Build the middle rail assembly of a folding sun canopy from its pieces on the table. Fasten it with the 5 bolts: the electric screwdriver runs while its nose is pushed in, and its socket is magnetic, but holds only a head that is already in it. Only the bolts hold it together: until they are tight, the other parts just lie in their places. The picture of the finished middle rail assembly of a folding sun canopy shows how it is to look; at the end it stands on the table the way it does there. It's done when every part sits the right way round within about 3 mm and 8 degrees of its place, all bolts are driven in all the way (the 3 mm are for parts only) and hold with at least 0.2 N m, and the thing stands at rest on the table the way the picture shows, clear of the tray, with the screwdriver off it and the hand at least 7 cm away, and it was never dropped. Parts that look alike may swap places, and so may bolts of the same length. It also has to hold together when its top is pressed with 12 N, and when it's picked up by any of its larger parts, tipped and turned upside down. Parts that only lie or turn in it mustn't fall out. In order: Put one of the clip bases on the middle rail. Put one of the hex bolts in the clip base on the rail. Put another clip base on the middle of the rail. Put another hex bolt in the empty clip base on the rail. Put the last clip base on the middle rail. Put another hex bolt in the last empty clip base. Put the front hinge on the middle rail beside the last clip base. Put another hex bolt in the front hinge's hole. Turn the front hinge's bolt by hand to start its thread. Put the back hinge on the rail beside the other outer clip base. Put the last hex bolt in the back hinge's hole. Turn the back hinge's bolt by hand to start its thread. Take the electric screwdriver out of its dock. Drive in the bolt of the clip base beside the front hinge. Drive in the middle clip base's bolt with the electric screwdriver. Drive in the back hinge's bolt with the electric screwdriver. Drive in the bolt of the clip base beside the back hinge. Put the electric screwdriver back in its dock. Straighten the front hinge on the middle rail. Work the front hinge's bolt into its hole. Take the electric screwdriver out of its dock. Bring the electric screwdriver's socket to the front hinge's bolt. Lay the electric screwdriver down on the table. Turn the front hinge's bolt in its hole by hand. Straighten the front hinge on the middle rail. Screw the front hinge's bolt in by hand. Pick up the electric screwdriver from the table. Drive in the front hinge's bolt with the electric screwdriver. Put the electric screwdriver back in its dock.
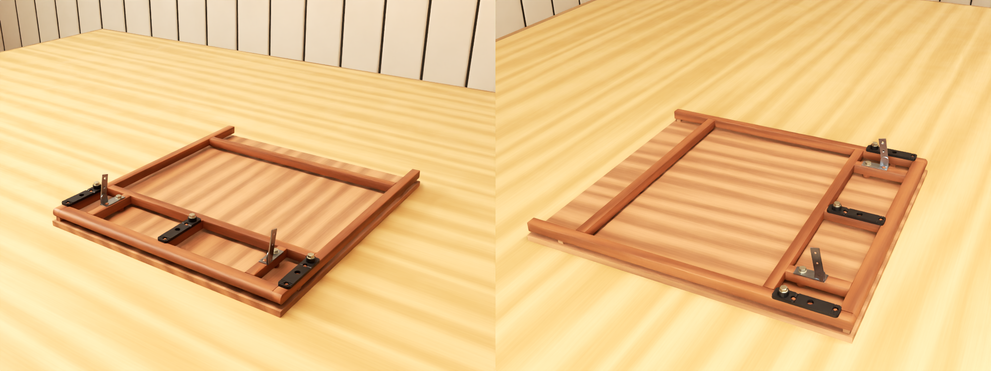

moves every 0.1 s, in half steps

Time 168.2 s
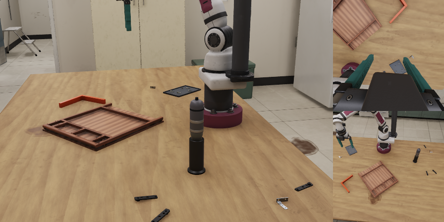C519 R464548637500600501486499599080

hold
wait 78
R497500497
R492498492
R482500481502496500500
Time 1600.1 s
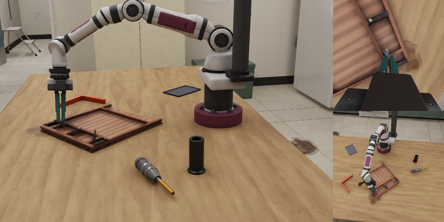C519 R409617566497597478406490469005

hold
R503526497500496500500
hold
R503526497502496500500
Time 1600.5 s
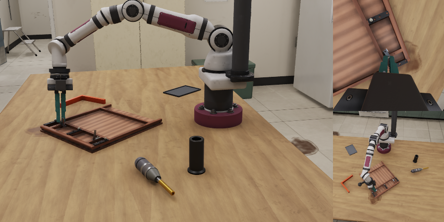C519 R409617566497597477406490467005

R503526497502496500500
hold
R503526497502496500500
hold
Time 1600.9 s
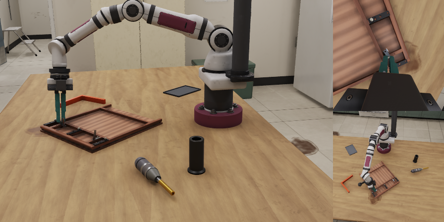C519 R409617566497597478407489466005

R503526497502496500500
hold
R503526497500496498500
R503526497500494498500
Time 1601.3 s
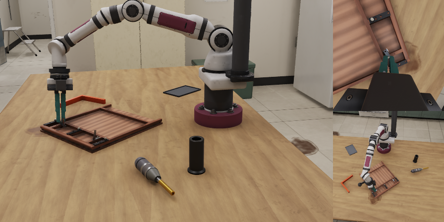C519 R409617566498597477407490464005

hold
R503526495502496500500
hold
R503526495502496500500
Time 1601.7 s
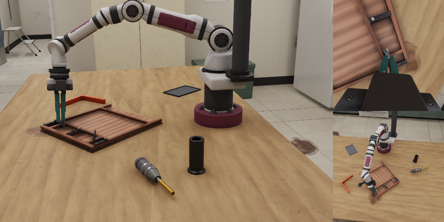C519 R409617566498597478408489463005

hold
R503526495500496500500
R503526495500496500500
R505526497500496500500
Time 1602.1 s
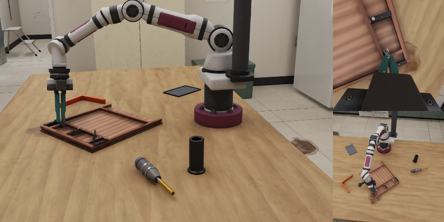C519 R409617566497597477408489462005

R505526497502494500500
hold
R503526495
R503526495500496498500
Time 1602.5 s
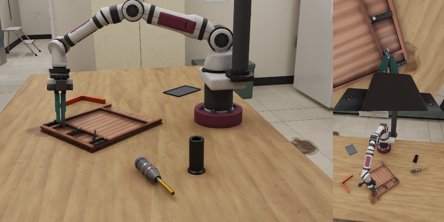C519 R409617566497597478409488460005

hold
R503526495500496500500
R503526495502496500500
R503526495502494500500
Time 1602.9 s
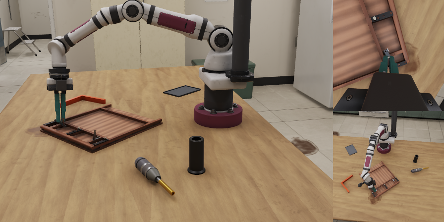C519 R409617566497597478410488459005

hold
R503526495500496500500
R503526495500496500500
hold
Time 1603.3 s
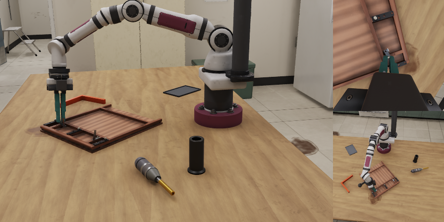C519 R409617566497597478410488457005

hold
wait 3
R503524495500498500509
R503520497
R505510497
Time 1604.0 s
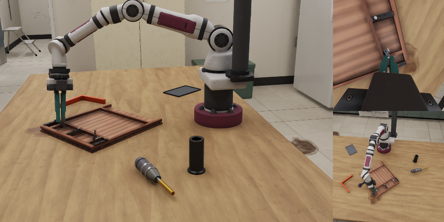C519 R409617566497597477411487457005

R504508499502524492500
R504508499499556485500
R502508498499554485500
R502508498500528492509
